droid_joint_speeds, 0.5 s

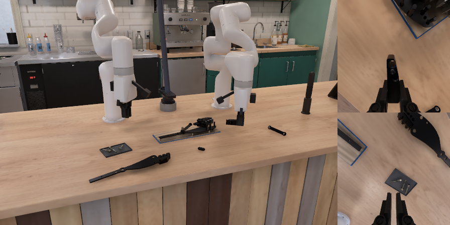R joints 27 -12 -25 139 -6 52 -43, 449 -321 929, 0 0 -100, 76 -65 0, 8. L joints 50 14 -31 126 11 42 69, 509 169 854, 0 0 -100, -84 54 0, 18. Camera 1464 -474 1268, -90 29 -32, 31 95 -1

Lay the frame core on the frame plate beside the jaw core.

[0.00, 0.00, 0.00, 0.00, 0.00, 0.00, 0.00, 0.90, -0.02, -0.08, 0.12, 0.04, -0.09, 0.01, -0.54, 0.93]
